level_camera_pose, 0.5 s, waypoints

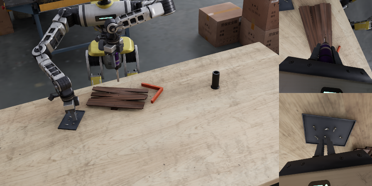R -405 1112 1349, 7 100 1, -15 0 99, 11. L -186 930 1551, 0 100 0, 49 0 87, 33. Base. Camera 1139, -4 59 81, 100 7 0
R399778587507600501485500599011 L454733638500600500549500587033 B500500500

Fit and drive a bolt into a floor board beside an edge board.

R399779588 L454732638500600500549500587015
